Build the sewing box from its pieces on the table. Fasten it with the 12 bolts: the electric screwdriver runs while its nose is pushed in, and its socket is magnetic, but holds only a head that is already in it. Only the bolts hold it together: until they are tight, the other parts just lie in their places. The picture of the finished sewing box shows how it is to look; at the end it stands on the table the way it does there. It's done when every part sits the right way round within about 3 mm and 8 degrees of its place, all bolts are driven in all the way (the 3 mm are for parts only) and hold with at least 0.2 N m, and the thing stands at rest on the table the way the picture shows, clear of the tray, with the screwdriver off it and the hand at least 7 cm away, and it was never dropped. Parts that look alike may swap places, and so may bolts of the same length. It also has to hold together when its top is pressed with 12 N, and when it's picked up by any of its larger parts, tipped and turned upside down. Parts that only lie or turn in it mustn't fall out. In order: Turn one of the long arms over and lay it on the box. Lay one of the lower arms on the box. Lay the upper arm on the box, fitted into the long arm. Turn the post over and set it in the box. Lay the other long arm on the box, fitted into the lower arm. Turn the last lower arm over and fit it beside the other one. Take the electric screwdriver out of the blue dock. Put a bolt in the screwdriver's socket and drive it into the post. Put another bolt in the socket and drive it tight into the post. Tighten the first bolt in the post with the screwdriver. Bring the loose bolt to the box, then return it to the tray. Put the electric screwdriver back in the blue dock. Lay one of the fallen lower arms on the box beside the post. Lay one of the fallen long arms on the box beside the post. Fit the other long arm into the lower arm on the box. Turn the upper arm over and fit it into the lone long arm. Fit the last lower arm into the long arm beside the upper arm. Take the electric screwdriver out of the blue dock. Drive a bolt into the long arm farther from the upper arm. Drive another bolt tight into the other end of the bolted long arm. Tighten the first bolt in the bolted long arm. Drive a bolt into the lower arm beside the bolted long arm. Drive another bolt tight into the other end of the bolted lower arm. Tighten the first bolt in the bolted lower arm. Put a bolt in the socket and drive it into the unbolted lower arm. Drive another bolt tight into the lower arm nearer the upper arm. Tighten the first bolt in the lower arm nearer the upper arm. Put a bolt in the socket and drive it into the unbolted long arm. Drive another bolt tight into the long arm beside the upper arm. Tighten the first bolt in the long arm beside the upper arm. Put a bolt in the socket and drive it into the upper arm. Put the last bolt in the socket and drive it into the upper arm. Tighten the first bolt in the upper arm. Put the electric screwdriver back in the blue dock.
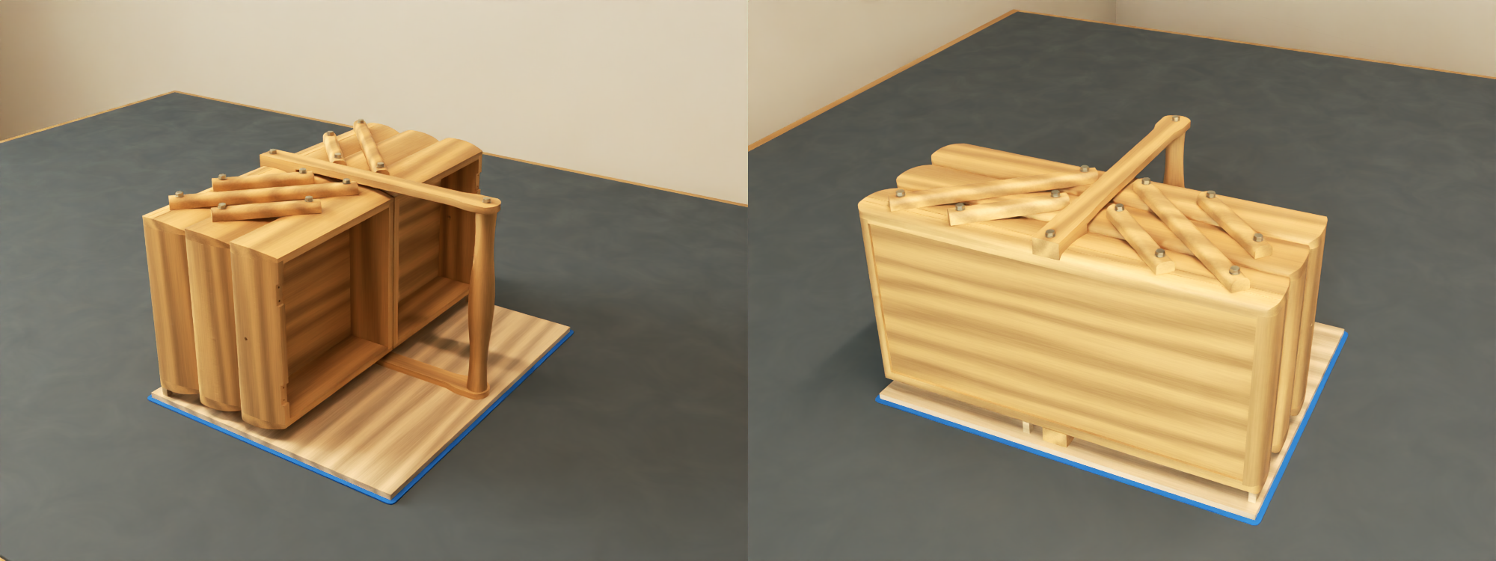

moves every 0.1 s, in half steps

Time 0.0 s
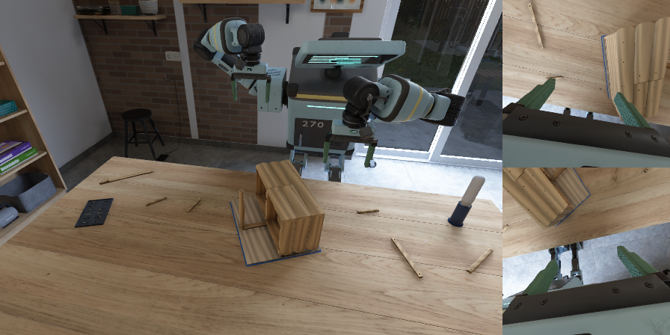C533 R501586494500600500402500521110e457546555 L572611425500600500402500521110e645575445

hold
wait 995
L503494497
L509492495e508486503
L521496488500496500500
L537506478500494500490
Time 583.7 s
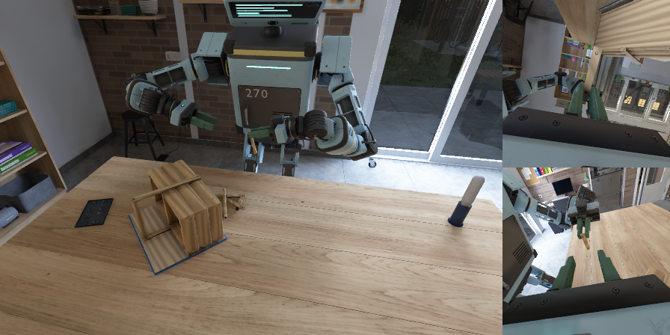C533 R474594460595529486486500401042e384586535 L501599457407524527472500404013e607626480

R574494496494510465497 L520426492509492527500
R571494496494508467500 L511430495508492526500
R561494494495506474500 L503442497507494521500
R551494493495504483500 L496458499504496516500
R535498494496504490500 L492474500501498510500
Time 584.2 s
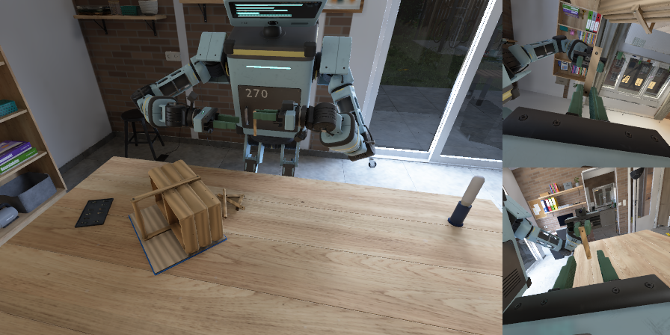C533 R492592459598502479479500402039e390598531 L503582456402502522478500402013e606628482

R520502498499502496500 L493488501
R507500499 L494496503
hold
hold
hold
R500500500
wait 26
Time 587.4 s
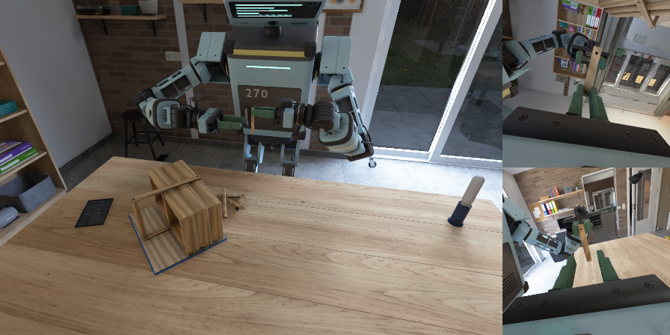C533 R494592459598500478478499402039e392600530 L502581456402501522478500402013e605628481

R500500500500500500495
R509500497
R519500493500500500495
R528502492
R534502489499500499495
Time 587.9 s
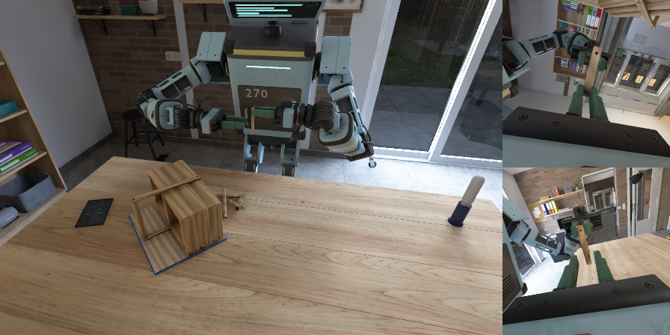C533 R498592458598500479479499402029e393600527 L502581456402501522478500402013e605628481

R530500491
R521502493
R514500497
R508500500
hold
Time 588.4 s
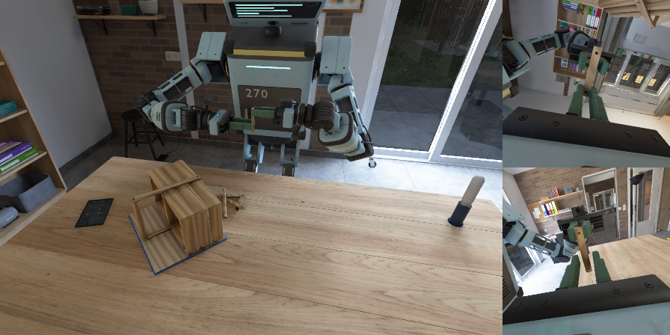C533 R503592456598500479479499402024e396601523 L502581456402501522478500402013e605628481

R501500499501502501503
R501500499500500500495
R500500500500500500495
R500500500500500500495
R500498500500500500495
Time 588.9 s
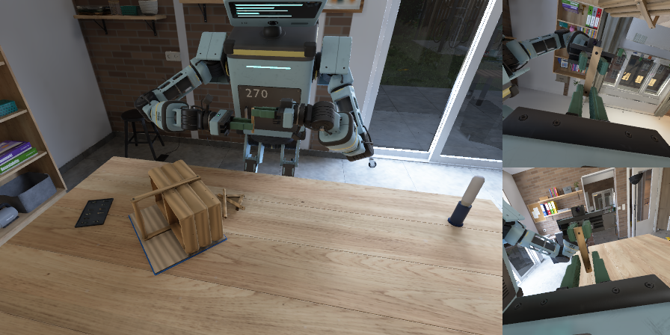C533 R504592456598500478478499402022e396601522 L502581456402501522478500402013e605628481

hold
R500500500500500500495
hold
R499500499500500500496
hold
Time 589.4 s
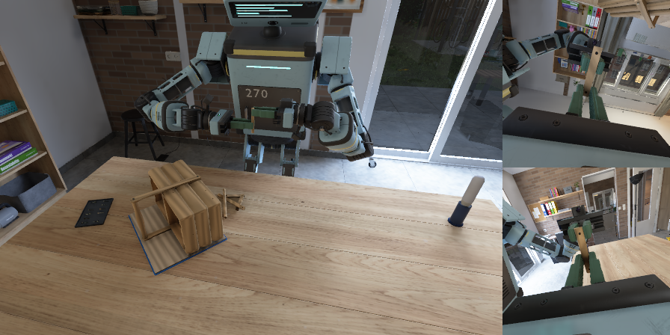C533 R504592456598500479479499402012e396601522 L502581456402501521479500402013e605628481

R500500500500500500497
R500500500500500500497
R500500500500500500497
R499500499500502500497
R499500499500502500497
R499500499500500500497
R500500500500500500505
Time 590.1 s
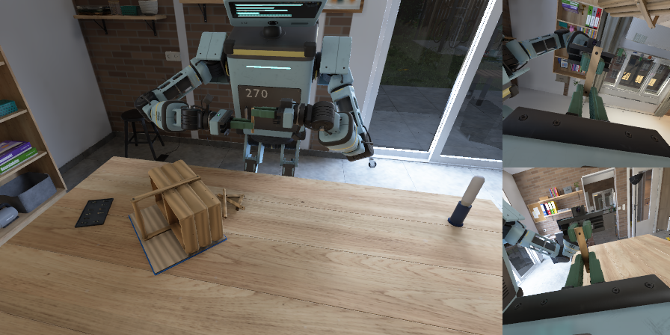C533 R504592456598500479479499402012e396601522 L502581456402500521479500402012e605628481

hold
hold
hold
hold
hold
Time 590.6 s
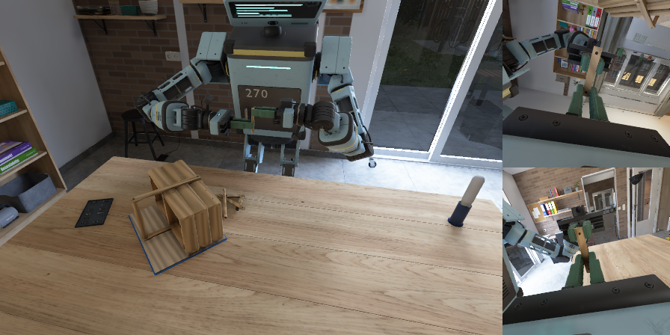C533 R504592456598500478478499402011e396601522 L502581456402501521479500402012e605628481

hold
hold
L500500500500500500514
hold
hold
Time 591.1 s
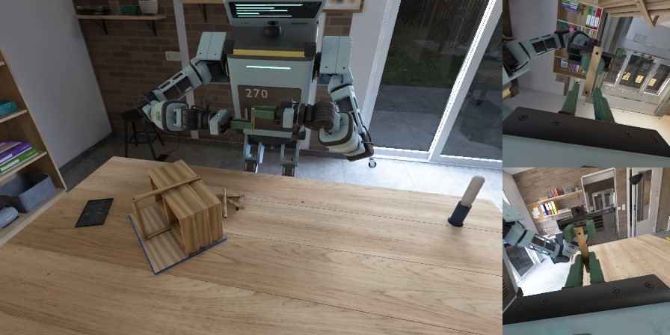C533 R504592456598500478478499402012e396601522 L502581456402501522478500402026e605628481

hold
hold
L506500497
L511498497500500500506
L523498495
L531500492500500500508
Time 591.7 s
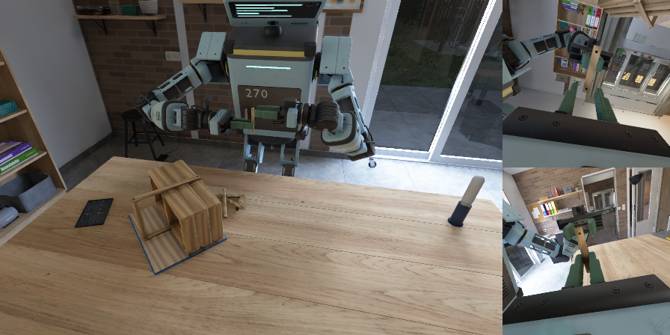C533 R504592456598500478478499402012e396601522 L506581455402500521479500402034e607627482

L533500494
L527500493
L517500495
hold
hold
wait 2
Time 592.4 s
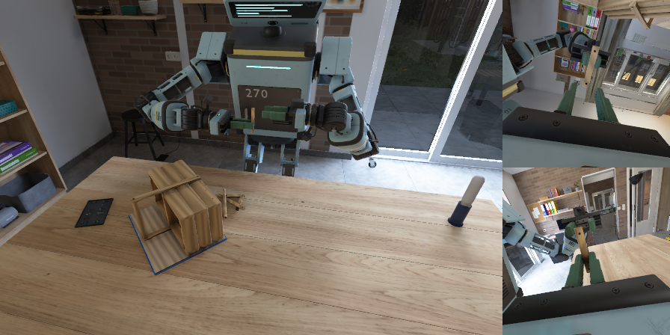C533 R504592456598500478478499402012e396601522 L511581454402500522478500402034e611627483

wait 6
R497502500501500501500
R490504498501500504500
R482506498501500510500
R470512495505500517500
R463516491507500524500
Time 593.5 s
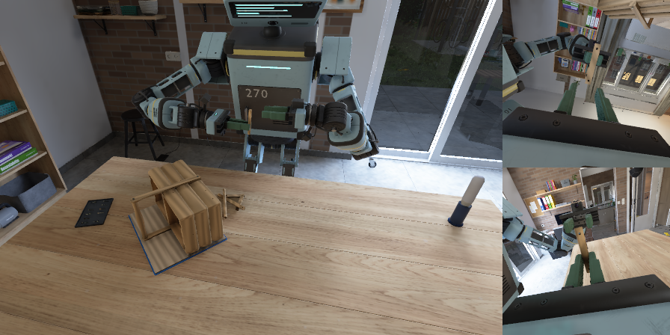C533 R500594456597508478478499402012e393596523 L511581454402500522478500402034e611627483

R458520488508500531500
R455522485508500534500
R454522481509500536500
R454524478509500536500
R454524475509500536500
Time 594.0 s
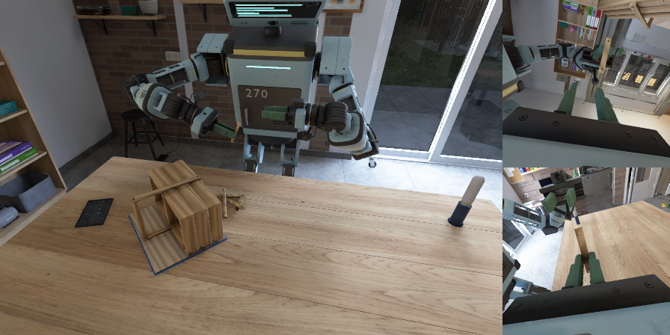C533 R488600451590539480478499402012e389582521 L511581454402500522478500402034e611627483

R457524475509500536500
R458524474509500536500
R457526472509502536500
R457526472509502536500
R460526472509500536500
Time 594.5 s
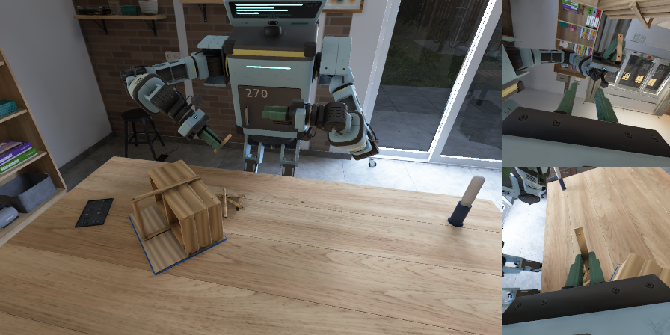C533 R476607443572567483478500403012e391572515 L511581454402500522478500402034e611627483

R461528468509500536500
R462530470509500536500
R464530471508500534500
R462530472508500534500
R462530472509500536500
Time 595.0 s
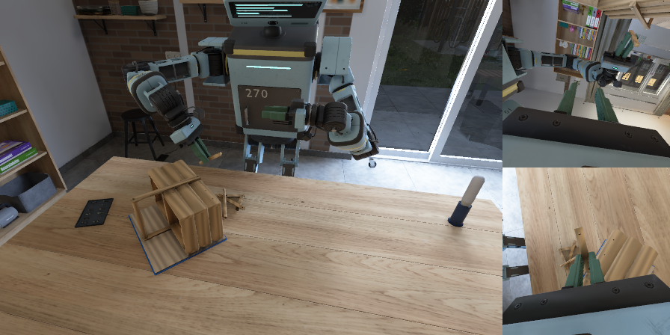C533 R466615435546588489478500402012e398566505 L511581454402500522478500402034e611627483

R462532475508500537500
R464536477508502537500
R465536478508502534500
R466538480509500533500
R471538481508500531500
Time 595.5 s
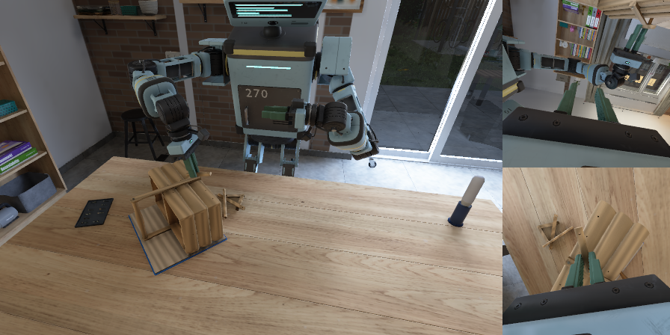C533 R456625428515599497477500403012e407563496 L511581454402500522478500402034e611627483

R479536487507500527500
R485530493504500518500
R492522497501500510500
R494514500
R500506500501500501500
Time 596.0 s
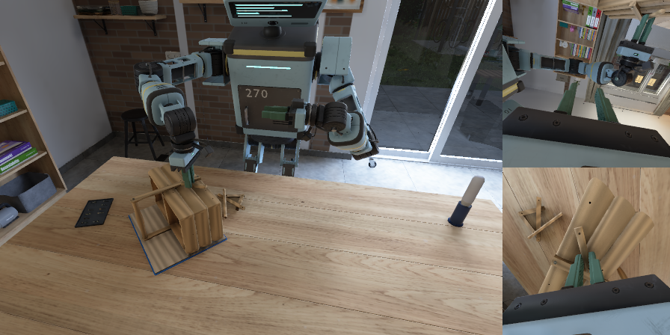C533 R452632426500600499477500403012e412564491 L511581454402500522478500402034e611627483

hold
R501500501500500500500
hold
R500500500
hold
